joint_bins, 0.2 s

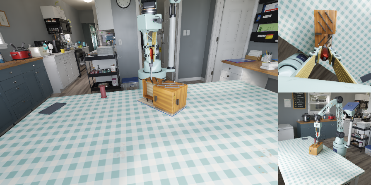R joints 12 4 129 0 47 137, 489 -97 298, 0 1 -100, 50 -86 -1, 27. Torso joints 11. Base. Camera 1327 -249 430, -92 7 -39, 10 99 -6

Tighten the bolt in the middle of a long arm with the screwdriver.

128 129 129 128 127 128 1 128 128 128 128
